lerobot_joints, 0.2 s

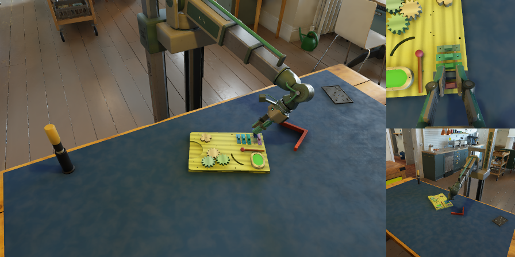R joints -12 77 126 124 -27 -102 -48, 656 19 79, -31 -52 -80, -86 51 0, 17. Torso joints 693. Base. Camera 1313 -603 872, -66 33 -67, 45 89 0
{"j1.pos": -11.6, "j2.pos": 76.7, "j3.pos": 126.1, "j4.pos": 124.4, "j5.pos": -27.2, "j6.pos": -102.4, "j7.pos": -47.8, "grip.pos": 18, "t1.pos": 693.5, "forward.pos": 0.0, "left.pos": 0.0, "turn_left.pos": 0.0}

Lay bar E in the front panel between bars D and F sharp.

{"j1.pos": -11.8, "j2.pos": 75.7, "j3.pos": 125.3, "j4.pos": 123.7, "j5.pos": -28.0, "j6.pos": -100.3, "j7.pos": -48.7, "grip.pos": 14, "t1.pos": 693.5, "forward.pos": 0.0, "left.pos": 0.0, "turn_left.pos": 0.0}
